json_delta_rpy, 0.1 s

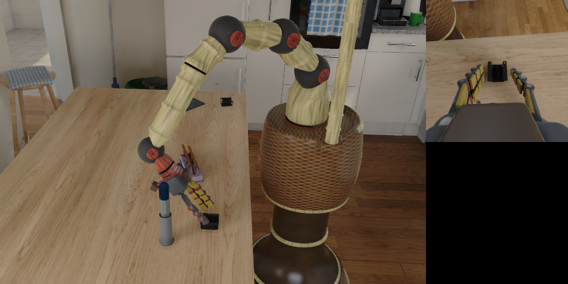R 402 403 60, -59 2 -81, 3 100 0, 70. Base. Camera 330 1503 944, 4 -87 -49, -100 -5 1

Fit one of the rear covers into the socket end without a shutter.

{"arm": {"position": {"x": -0.6, "y": 0.4, "z": -5.4}, "rotation": {"roll": 0.2, "pitch": 1.8, "yaw": 0.0}}}
